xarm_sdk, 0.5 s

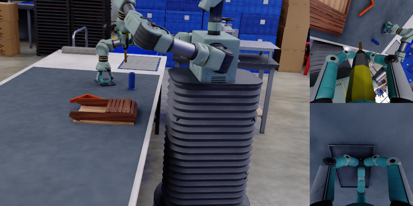R 577 -507 4, 0 0 -100, 99 -13 0, 15, tips 0 -16 132, 13 8 133, -14 8 133. L 454 -32 356, -4 -50 -86, 77 -56 29, 28, tips 0 21 145, 20 -12 145, -18 -11 145. Base. Camera 491 1696 652, -11 -94 -33, -99 10 5
right.set_servo_cartesian([577.4, -507.4, 4.4, -179.9, -0.2, 82.7])
right.set_gripper_position(90)
right.move_thumb(0.0, -15.6, 132.5)
right.move_index(13.3, 7.8, 132.6)
right.move_middle(-13.6, 7.6, 132.6)
left.set_servo_cartesian([453.6, -32.1, 356.3, 161.5, 24.3, 46.0])
left.set_gripper_position(165)
left.move_thumb(0.0, 20.8, 144.9)
left.move_index(20.0, -11.9, 145.4)
left.move_middle(-17.9, -11.4, 144.6)
base.move(0.0, 0.0, 0.0)

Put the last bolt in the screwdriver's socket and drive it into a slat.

right.set_servo_cartesian([576.5, -507.1, -0.8, -180.0, -0.2, 82.6])
right.set_gripper_position(61)
right.move_thumb(0.0, -13.5, 131.2)
right.move_index(10.5, 6.7, 130.8)
right.move_middle(-10.5, 6.6, 130.3)
left.set_servo_cartesian([453.3, -32.0, 357.4, 161.5, 24.3, 46.0])
left.set_gripper_position(75)
left.move_thumb(2.0, 2.8, 135.9)
left.move_index(-12.0, 5.1, 122.4)
left.move_middle(7.1, -3.4, 130.6)
base.move(0.0, 0.2, 0.0)
